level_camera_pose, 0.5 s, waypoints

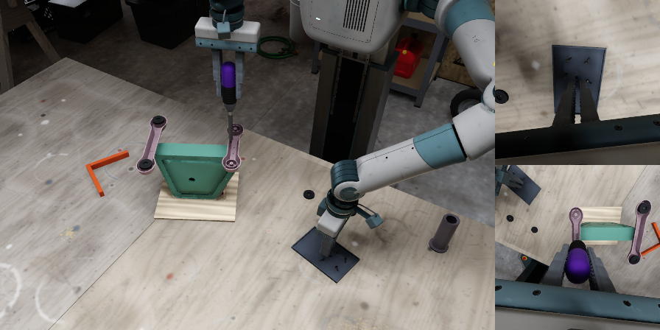R -39 605 862, 0 100 0, -98 0 19, 33. L 204 949 669, -4 100 3, -56 0 -83, 9. Base. Camera 976, 0 70 72, 100 0 0
R490651465500600500402500519033 L551737417496600503444500417009 B500500500

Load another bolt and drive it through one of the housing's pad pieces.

R490651465500600500402500519023 L551741417496600504443501418009
